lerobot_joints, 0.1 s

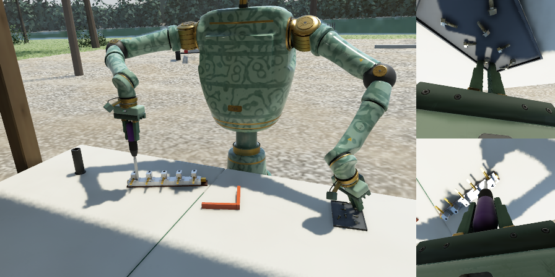R joints 79 62 -97 109 102 -88 76, 412 -313 213, 2 0 -100, -1 -100 0, 32. L joints 50 59 -98 81 88 -83 16, 281 480 18, -33 32 -89, -69 -72 0, 10. Torso joints 431. Base. Camera 1300 437 618, -84 -41 -35, -42 91 -4
{"right_j1.pos": 78.9, "right_j2.pos": 61.8, "right_j3.pos": -96.5, "right_j4.pos": 109.3, "right_j5.pos": 101.9, "right_j6.pos": -87.9, "right_j7.pos": 76.0, "right_grip.pos": 29, "left_j1.pos": 50.3, "left_j2.pos": 58.6, "left_j3.pos": -98.4, "left_j4.pos": 80.7, "left_j5.pos": 87.5, "left_j6.pos": -82.9, "left_j7.pos": 15.8, "left_grip.pos": 9, "t1.pos": 431.3, "forward.pos": 0.0, "left.pos": 0.0, "turn_left.pos": 0.0}

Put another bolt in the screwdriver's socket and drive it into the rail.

{"right_j1.pos": 79.0, "right_j2.pos": 61.9, "right_j3.pos": -96.5, "right_j4.pos": 109.5, "right_j5.pos": 101.9, "right_j6.pos": -88.0, "right_j7.pos": 76.1, "right_grip.pos": 0, "left_j1.pos": 50.2, "left_j2.pos": 58.6, "left_j3.pos": -98.3, "left_j4.pos": 80.4, "left_j5.pos": 87.4, "left_j6.pos": -82.6, "left_j7.pos": 15.6, "left_grip.pos": 9, "t1.pos": 431.3, "forward.pos": 0.0, "left.pos": 0.0, "turn_left.pos": 0.0}
